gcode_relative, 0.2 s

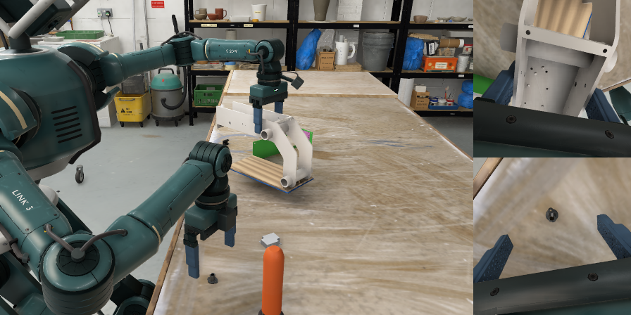R 422 -132 66, 0 0 -100, 49 87 0, 110. L 534 296 200, 1 0 -100, -66 -75 -1, 74. Base. Camera 509 -793 560, -5 92 -39, 100 6 0

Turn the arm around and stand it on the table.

T2 G91 G1 X-4.5 Y1.6 Z-2.3 A0.0 B0.4 C7.8 S63.9
